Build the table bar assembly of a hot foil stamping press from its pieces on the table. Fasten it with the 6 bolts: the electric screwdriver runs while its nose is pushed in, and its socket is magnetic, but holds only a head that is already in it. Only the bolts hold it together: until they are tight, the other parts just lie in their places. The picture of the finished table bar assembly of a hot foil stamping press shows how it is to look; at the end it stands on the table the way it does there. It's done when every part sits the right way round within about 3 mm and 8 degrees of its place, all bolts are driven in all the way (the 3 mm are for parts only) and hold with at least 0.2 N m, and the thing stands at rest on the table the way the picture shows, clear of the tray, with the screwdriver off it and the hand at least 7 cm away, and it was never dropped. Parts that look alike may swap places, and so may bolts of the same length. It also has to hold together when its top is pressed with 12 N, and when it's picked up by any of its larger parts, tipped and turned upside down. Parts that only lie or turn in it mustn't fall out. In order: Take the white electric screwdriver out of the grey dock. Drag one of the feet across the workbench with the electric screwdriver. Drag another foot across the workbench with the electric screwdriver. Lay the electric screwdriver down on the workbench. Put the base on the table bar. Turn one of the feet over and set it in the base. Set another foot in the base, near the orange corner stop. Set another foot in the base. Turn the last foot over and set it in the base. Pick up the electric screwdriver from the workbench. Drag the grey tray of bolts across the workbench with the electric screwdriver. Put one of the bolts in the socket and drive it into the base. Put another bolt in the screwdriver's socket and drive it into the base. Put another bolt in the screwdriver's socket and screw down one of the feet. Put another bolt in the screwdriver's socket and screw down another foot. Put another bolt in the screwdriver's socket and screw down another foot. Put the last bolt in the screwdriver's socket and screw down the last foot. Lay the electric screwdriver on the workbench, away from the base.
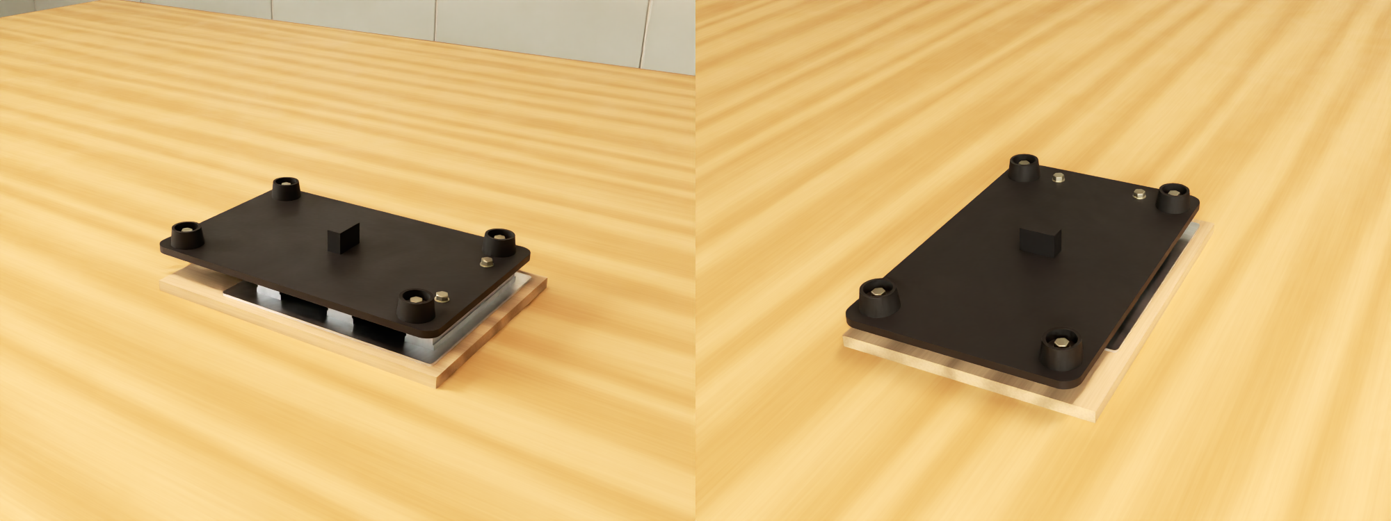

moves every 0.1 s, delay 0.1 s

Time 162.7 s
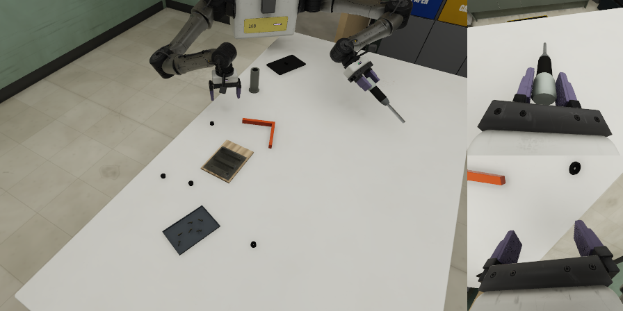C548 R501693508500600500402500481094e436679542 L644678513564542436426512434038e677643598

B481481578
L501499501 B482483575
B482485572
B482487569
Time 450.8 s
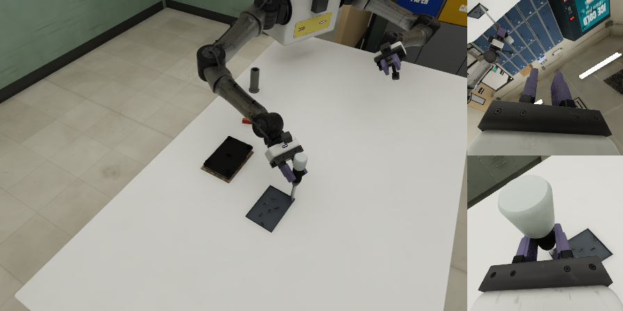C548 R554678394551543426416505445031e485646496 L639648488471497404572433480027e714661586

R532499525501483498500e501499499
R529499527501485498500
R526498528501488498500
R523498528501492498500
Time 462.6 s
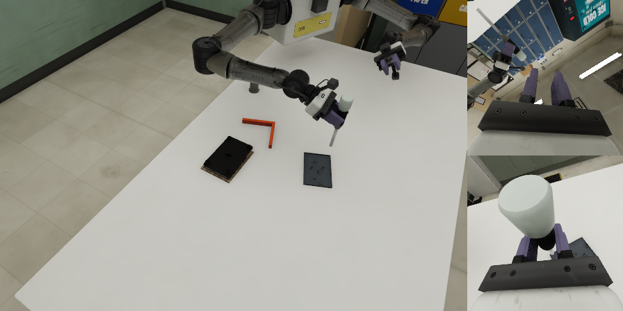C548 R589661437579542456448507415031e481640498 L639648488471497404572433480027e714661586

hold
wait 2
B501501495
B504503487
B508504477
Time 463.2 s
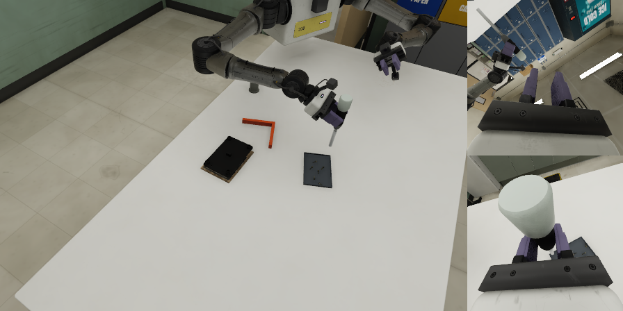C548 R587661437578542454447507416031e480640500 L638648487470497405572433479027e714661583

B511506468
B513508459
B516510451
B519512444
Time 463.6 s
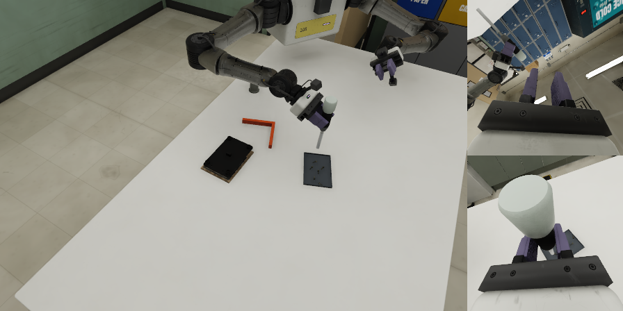C548 R569661434571542444436507424031e473640509 L627648477457497410568433469027e715661565

B521515438
B522518432
B523520426
B524522422
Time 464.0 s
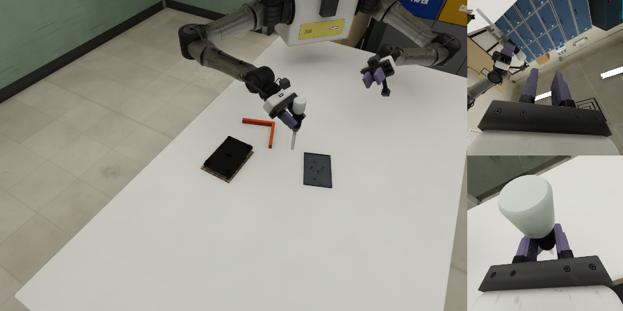C548 R547661434560542432423507436031e466640528 L612648466441497419561433458027e714661534

B524525420
B522527418
B521529417
B519530418
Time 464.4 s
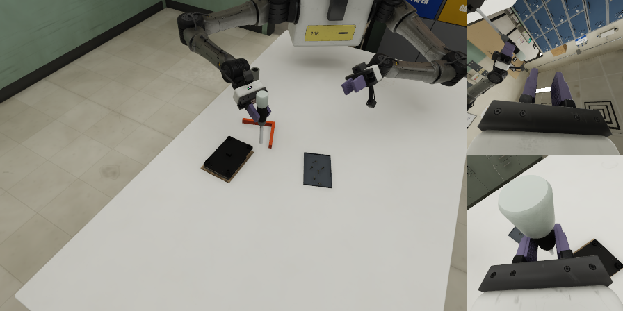C548 R521661444542542419410507457031e464640554 L591648459423497436549433444027e706661500

B516530420
B514529423
B512528426
B509527431
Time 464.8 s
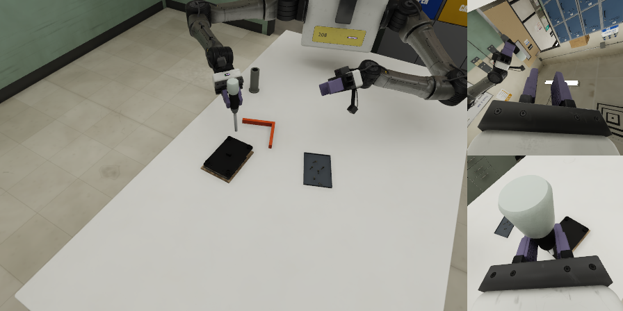C548 R500661461522542412402507479031e471640582 L572648460411497455535433434027e694661473

B507524437
B505522444
B503519451
B502515459
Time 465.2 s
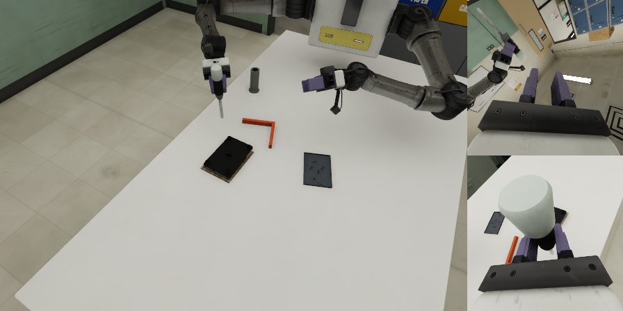C548 R489661479506542409400507496031e480640603 L559648466404497471523433429027e682661457

B501512468
B500509477
B500505486
hold
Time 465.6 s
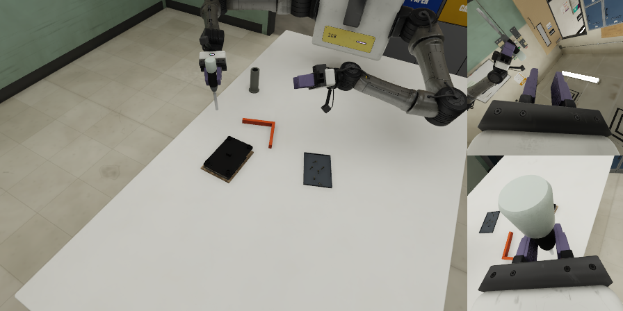C548 R485661488500542409400507503031e486640612 L554648469402497478518433428027e675661452

hold
hold
hold
hold
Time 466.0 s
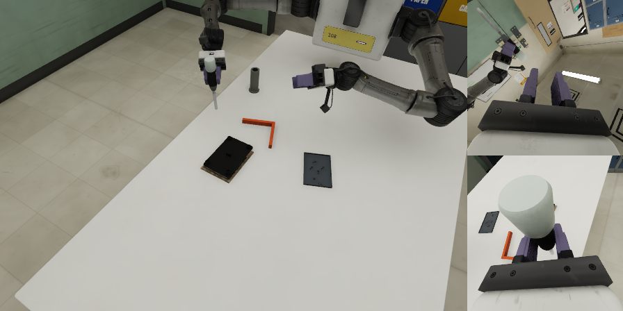C548 R485661488500542409400507503031e486640612 L554648469402497479518433428027e675661452

hold
hold
hold
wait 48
R500499497500501500500 L503500501
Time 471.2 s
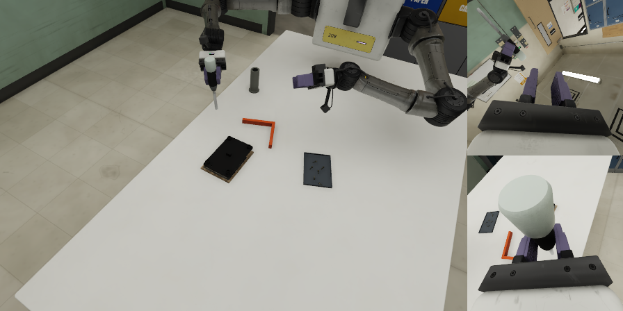C548 R485661488500542409400507504031e486640612 L554648469402497479518433428027e675661452

R501499492 L508500501500499500503
R503498483500503500500 L514502500501494496500
R505498475500505501500 L517505497503488492487
R505496467500507501500 L515510488506482488500
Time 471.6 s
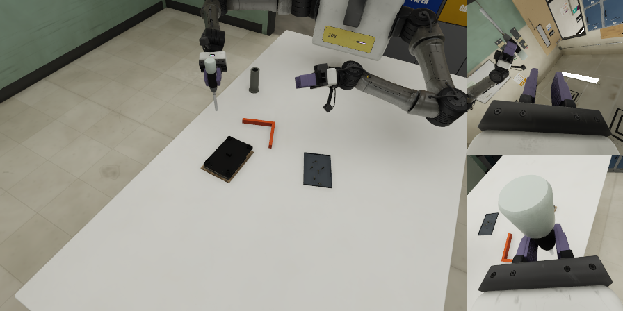C548 R486661483497542409400507507031e485641605 L558649470404501473519433428030e678660451

R505496460500509501500 L510516479508477486480
R504494455500510502500 L507519474509475485500e481489498
R504494454500509502500 L507521473510474485500
R504494454500509501500e510502451 L508521474512474486500
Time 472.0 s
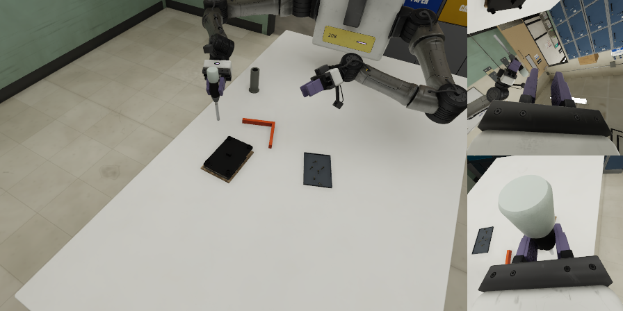C548 R488659463483543411402504521031e487644586 L563657459424528441532438429013e671656451

R504495455500510501500 L509522476513474488500
R505495455500510502500 L509523477515474489500
R507497455500510502500 L509523477516474490500
R507494455499510501500e522498451 L510521477516474492500
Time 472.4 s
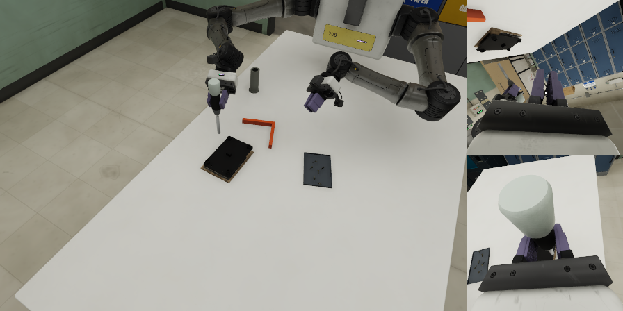C548 R489657446471543414406503533031e493645564 L566665450452550428547445431009e662656452

R506495456500510501500 L510522477516475493500
R505495456500509502500 L510522478517475495500
R505498457500509502500 L510521479518475497500
R504506469500507501500 L509521481518475498500e486507505
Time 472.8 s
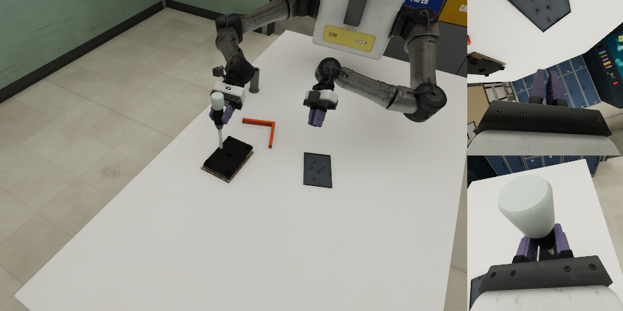C548 R491656427459542419411501546031e505644544 L571675440485571431567456440009e655660455

R503516484500505501500 L508519482518474500500
R500518496 L506519483517474502500e489499502
R499512500500501500500e502503498 L505520484517475503500e494489499
R499506500 L506518481517475505500
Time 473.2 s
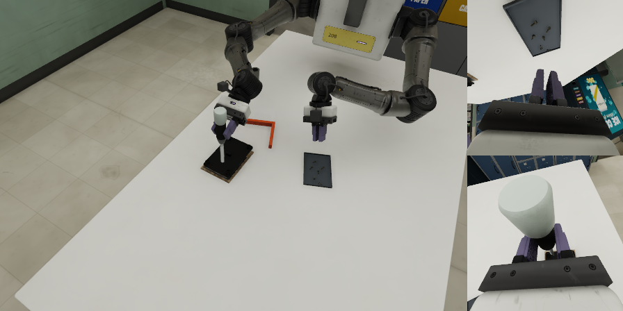C548 R492662421453542422414500551031e510647539 L574684433508587451586470459009e651659456

R500500499 L506516480516475507500e495501502
L506518482516475508500
L505517483515475510500
L503519485513476511500
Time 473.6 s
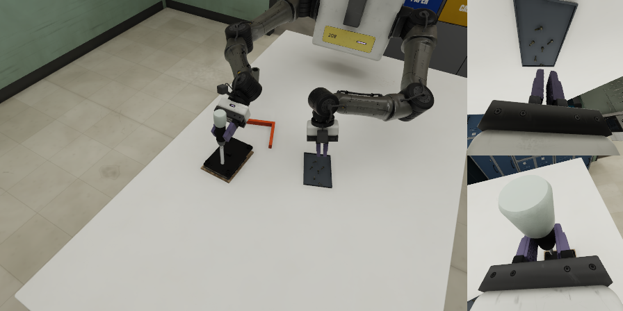C548 R492663421453542422414501551031e510647539 L577691424511597479598486489009e649662457

L502520487512477511500
L500524492508483508500
L499527496504491505500
L498524499501497502500
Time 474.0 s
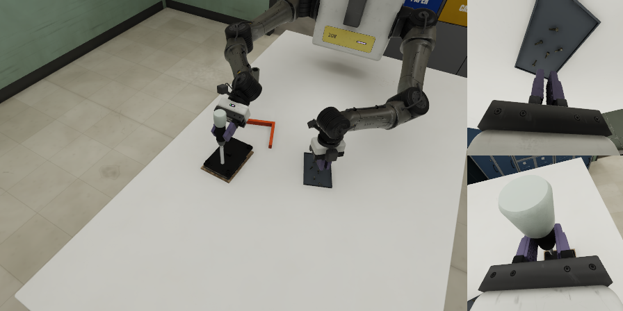C548 R492663421454542422414501551031e510647539 L577701420502600496599499517009e649667459

L499516500
L499507499
L500502499
hold
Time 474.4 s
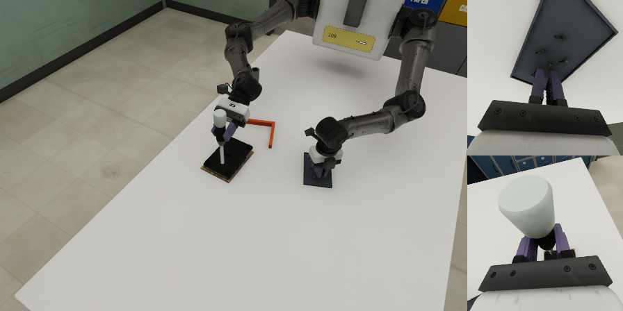C548 R492663421453542422414501551031e510647539 L577707420501600496598500518009e648669460

hold
hold
hold
hold
hold
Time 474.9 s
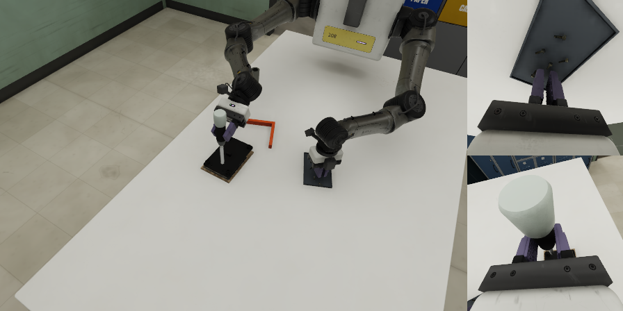C548 R492663421454542422414501551031e510647539 L577707420501600496598500518009e649669460

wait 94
L500503500500502500500
L500507500500504500500
L501510500500504500500
L502510500500504500500
L501506500
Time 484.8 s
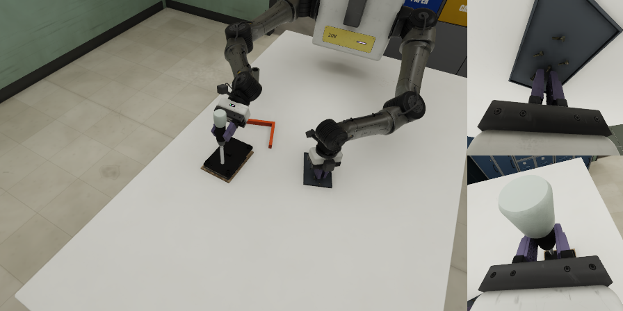C548 R492663421454542422414501551031e510647539 L577710420501600496599499514009e649671460

hold
L500501500500500500497
hold
hold
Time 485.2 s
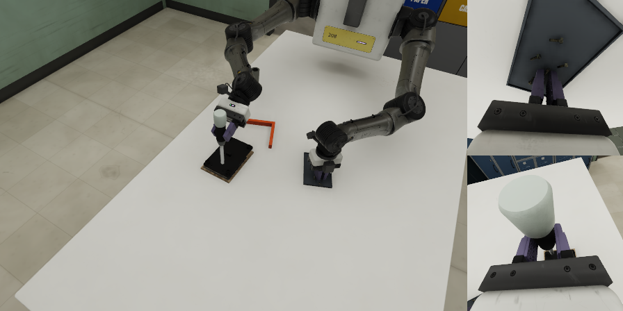C548 R492663421454542422414501551031e510647539 L578711420501600496599500512009e650671460

hold
L500501500500500500497
hold
hold
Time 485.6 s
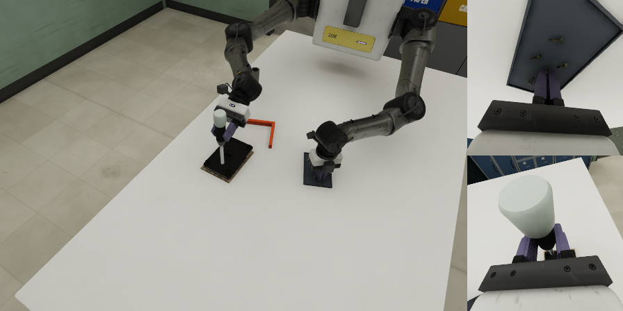C548 R492663421454542422414501551031e510647539 L578711420501600496599500512001e650671460

hold
hold
L500501500500500500508
hold
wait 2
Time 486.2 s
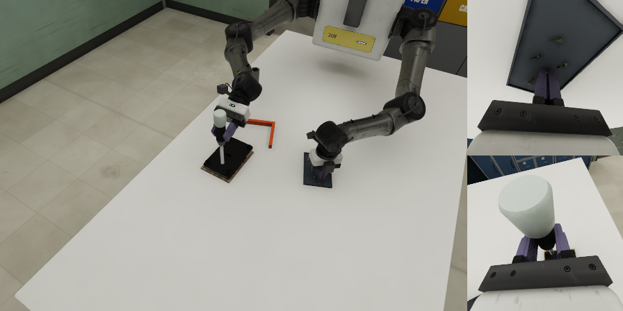C548 R492663421454542422414501551031e510647539 L578711420501600497599500512002e650671460

hold
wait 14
L500498499
L500493499
L499484500502499501500
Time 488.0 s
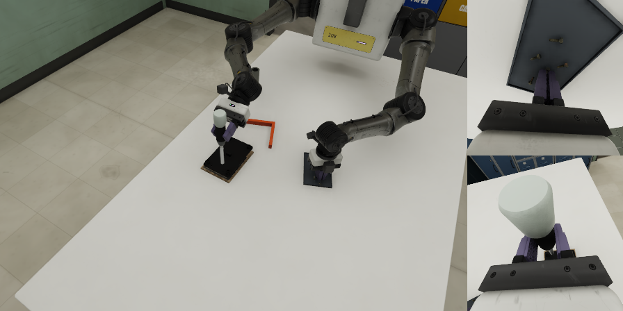C548 R492663421454542422414501551031e510647539 L578710420501600497599499512002e649671460

L499474501505496502500
R502498499 L499472502511493502500
R506497499 L498478503519489504500
R515495500 L497483504525485506500
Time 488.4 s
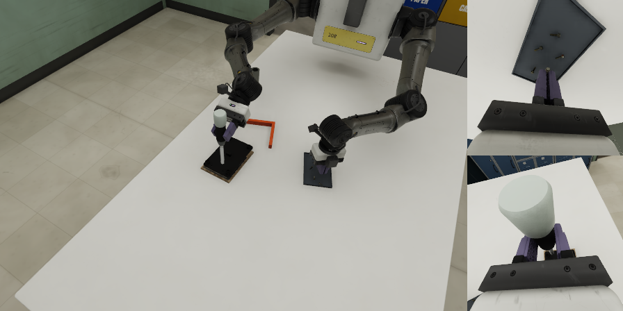C548 R493663421454542422414501551031e510647539 L577701421498600509598500519002e647666459

R523492501 L497485504526484508500
R533489502 L493486504525485510500
R542487503500500501500e504494495 L489490504524485511500
R547486504 L484493504524484512500
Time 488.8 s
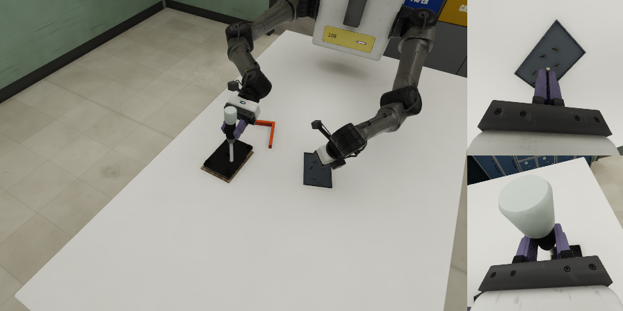C548 R504659421453542422414501552031e511646538 L575694422480588543591501541002e642662461

R548487504 L482494503523484514500
R549487504 L481494502522484516500
R551485504e513492486 L481494501521484517500
R552484505 L481493501520484517500e504516503
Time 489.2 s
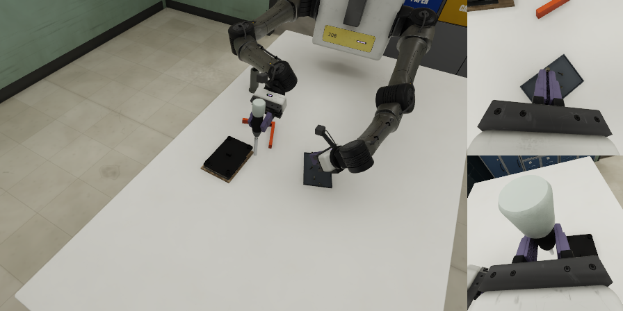C548 R525654423453541422414500551031e515644533 L568692424451562561578501562002e639663462

R550484506 L481492501519485518500
R545484506500501500500 L482492502516486518500
R538488505 L482496506513488516500
R529491504 L485497508508492511500
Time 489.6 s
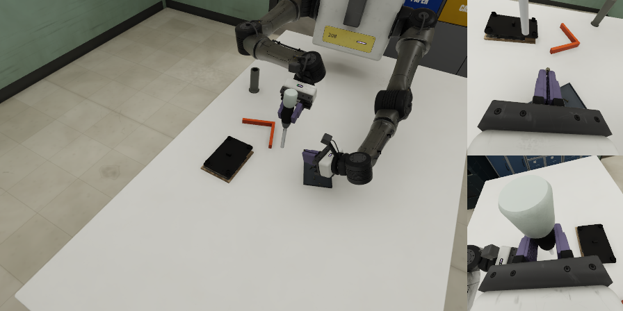C548 R547647426452542422415500552031e521640527 L559689426424527560562500578002e641673465

R519495501 L488498507504496505500
R509497499 L491499504
hold
hold
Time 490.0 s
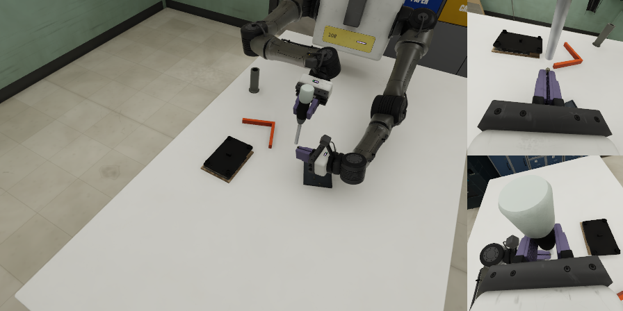C548 R552646426452542423415500552031e524640525 L555688428421521558559500581002e640677467

R501499500
hold
L500500500
hold
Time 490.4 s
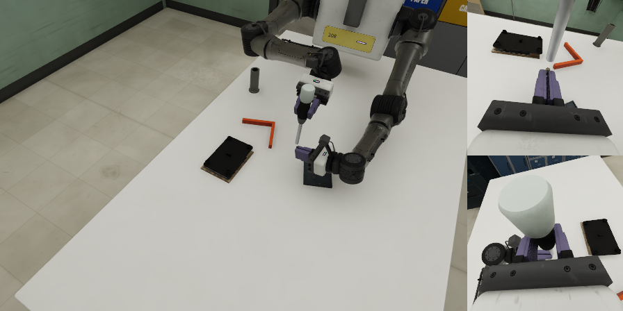C548 R553646426452542422415500552031e524640525 L555688428421522558559500581002e640677467

hold
hold
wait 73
R500501499
R501504499
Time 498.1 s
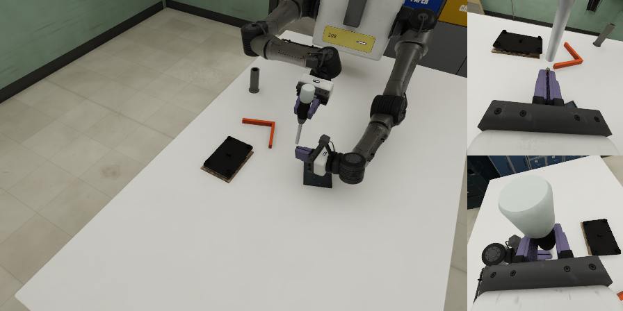C548 R553646426452542422415500552031e524640525 L555688428421522558559500581002e640677467

R502506499
R502506499
R501505499 L500499500
R500503500
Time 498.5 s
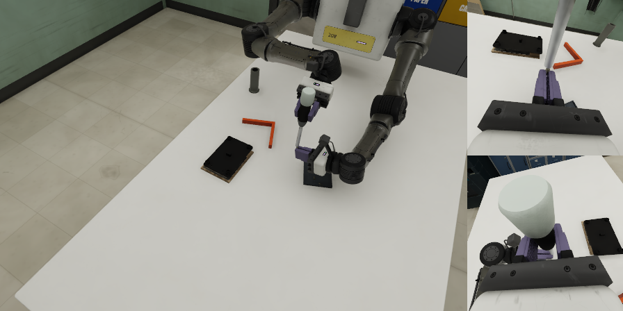C548 R553648426452542422415500552031e525642525 L555688428421522558559500581002e640677467

R499502500e498498501
R500501501 Le501500499
R500501501
hold
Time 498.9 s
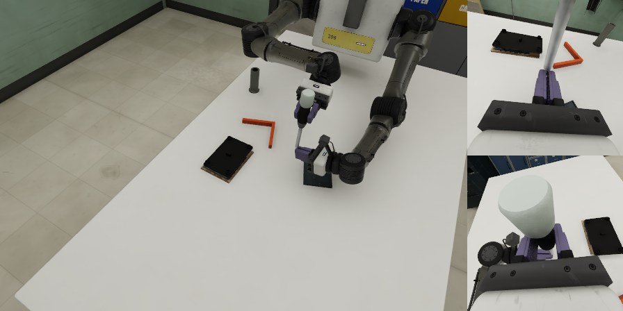C548 R553649426452541422415500552031e524640525 L555688428421522558559500581002e641677467

hold
R500500500 L499498500500500501500
hold
hold
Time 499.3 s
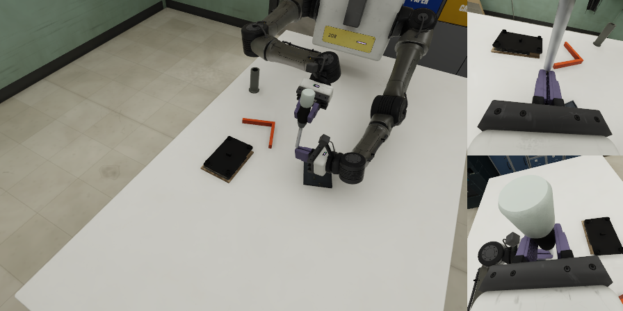C548 R553649426452541422415500552031e524640525 L555689428421522558559500581002e640677467

L500498499
hold
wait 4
R501500500
hold
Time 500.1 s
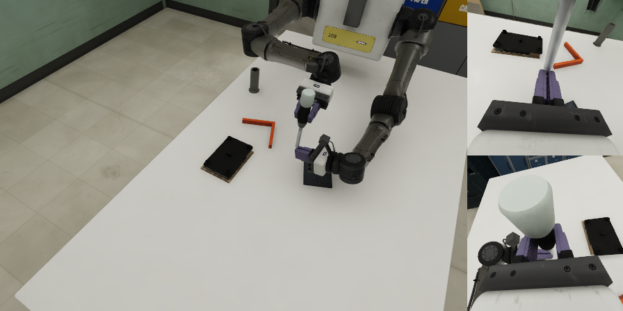C548 R553649426452541422415500552031e524640525 L555689428421522558559500581002e640677467

R501500500
R501500500
R501501500
hold
hold
